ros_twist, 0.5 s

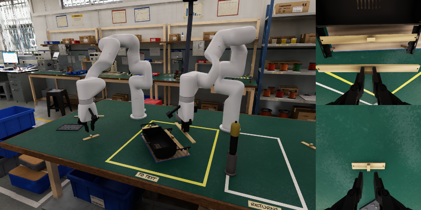R 469 -437 67, 0 0 -100, 89 -45 0, 24. L 353 112 105, -5 -3 -100, -77 -64 6, 17. Camera 1280 342 530, -88 -37 -30, -38 92 -2

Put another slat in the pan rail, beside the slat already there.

right_twist: {linear: {x: 0.001, y: -0.001, z: 0.000}, angular: {x: 0.00, y: 0.00, z: 0.00}}
right_gripper: {position: 0.024}
left_twist: {linear: {x: 0.032, y: -0.062, z: -0.019}, angular: {x: 0.00, y: 0.01, z: 0.03}}
left_gripper: {position: 0.000}
